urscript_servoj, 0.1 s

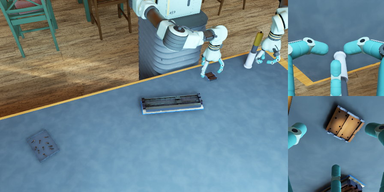R joints 87 -1 -105 105 -124 91 -99, 355 87 59, 0 0 -100, 100 -1 0, 101, tips 0 -59 147, 51 29 147, -51 29 147. L joints 113 53 -127 104 -104 82 -65, 480 332 140, 0 0 -100, 7 -100 0, 27, tips 0 22 132, 19 -11 132, -19 -11 132. Torso joints 328. Base. Camera 1216 -636 986, -63 24 -73, 36 93 0
servoj([1.5262, -0.0230, -1.8409, 1.8359, -2.1592, 1.5879, -1.7230]) # right
rq_move(73) # right
set_thumb([0.000, -0.059, 0.147]) # right
set_index([0.051, 0.029, 0.147]) # right
set_middle([-0.051, 0.029, 0.147]) # right
servoj([1.9801, 0.9229, -2.2163, 1.8128, -1.8140, 1.4346, -1.1331]) # left
rq_move(206) # left
set_thumb([0.000, 0.022, 0.132]) # left
set_index([0.019, -0.011, 0.132]) # left
set_middle([-0.019, -0.011, 0.132]) # left
set_torso([0.328])
set_base([0.000, 0.000, 0.0000])

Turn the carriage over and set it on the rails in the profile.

servoj([1.5168, -0.0864, -1.8399, 1.7999, -2.1607, 1.5832, -1.7178]) # right
rq_move(58) # right
set_thumb([0.000, -0.063, 0.147]) # right
set_index([0.054, 0.032, 0.147]) # right
set_middle([-0.054, 0.032, 0.147]) # right
servoj([1.9797, 0.9211, -2.2158, 1.8128, -1.8138, 1.4349, -1.1315]) # left
set_middle([-0.019, -0.011, 0.131]) # left
set_base([0.000, 0.000, 0.0004])
